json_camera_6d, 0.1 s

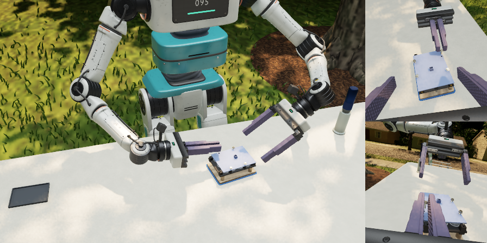R 113 84 1140, 96 -5 29, 26 56 -78, 8. L 239 74 1112, -76 62 19, -28 -57 77, 128. Base. Camera 831, 0 -80 -60
{"right": {"position": [0.113, 0.084, 1.140], "rotation": [0.123, -0.826, -0.551, 0.264, 0.562, -0.784], "gripper": 0.008}, "left": {"position": [0.239, 0.074, 1.112], "rotation": [-0.588, -0.534, -0.608, -0.278, -0.573, 0.771], "gripper": 0.128}, "base": [0.000, 0.000, 0.000]}

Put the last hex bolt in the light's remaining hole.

{"right": {"position": [0.114, 0.085, 1.142], "rotation": [0.131, -0.825, -0.550, 0.265, 0.564, -0.782], "gripper": 0.000}, "left": {"position": [0.238, 0.074, 1.112], "rotation": [-0.588, -0.534, -0.608, -0.278, -0.573, 0.771], "gripper": 0.128}, "base": [0.000, 0.000, 0.000]}
